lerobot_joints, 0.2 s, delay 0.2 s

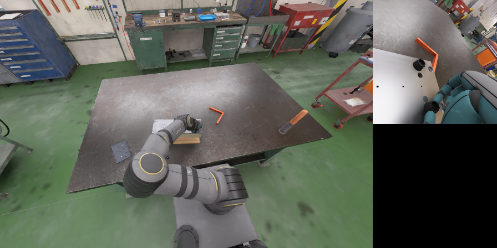R joints -85 59 -77 130 43 30 44, 416 0 908, -1 0 -100, 50 -86 0, 6, tips 14 26 90, 15 52 91, 5 36 58. Torso joints 587. Base. Camera 11 145 1550, 58 -12 -80, -20 -98 0
{"j1.pos": -85.4, "j2.pos": 58.9, "j3.pos": -76.9, "j4.pos": 130.2, "j5.pos": 43.4, "j6.pos": 29.6, "j7.pos": 44.1, "grip.pos": 7, "thumb_x.pos": 14.5, "thumb_y.pos": 25.8, "thumb_z.pos": 90.3, "index_x.pos": 14.9, "index_y.pos": 52.1, "index_z.pos": 91.3, "middle_x.pos": 5.3, "middle_y.pos": 36.3, "middle_z.pos": 58.2, "t1.pos": 587.4, "forward.pos": 0.0, "left.pos": 0.0, "turn_left.pos": 0.0}

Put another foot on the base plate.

{"j1.pos": -84.9, "j2.pos": 59.0, "j3.pos": -75.8, "j4.pos": 130.3, "j5.pos": 43.9, "j6.pos": 28.8, "j7.pos": 44.1, "grip.pos": 5, "thumb_x.pos": 14.7, "thumb_y.pos": 27.0, "thumb_z.pos": 89.5, "index_x.pos": 14.8, "index_y.pos": 50.8, "index_z.pos": 90.8, "middle_x.pos": 5.3, "middle_y.pos": 36.3, "middle_z.pos": 57.8, "t1.pos": 587.4, "forward.pos": -0.1, "left.pos": -0.2, "turn_left.pos": 0.0}
